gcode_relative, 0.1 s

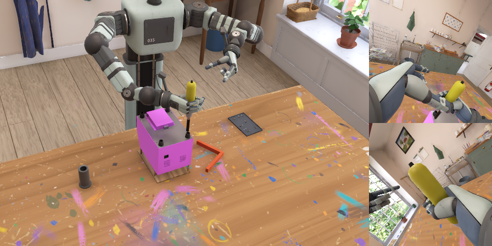R 659 -14 339, 2 100 3, 100 -2 0, 0, tips 11 43 99, 18 41 104, 3 37 103, -9 38 100. L 633 46 424, 23 -91 -34, -97 -24 -1, 61, tips 12 11 103, 13 -89 104, 6 -37 62, -9 -34 56. Base. Camera 1753 -579 1218, -71 32 -63, 37 93 7

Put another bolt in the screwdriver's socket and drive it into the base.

T1 G91 G1 X0.0 Y0.0 Z0.0 A0.0 B0.0 C0.0 S0.4
T2 G91 G1 X0.0 Y0.0 Z0.0 A0.0 B0.0 C0.0 S61.4
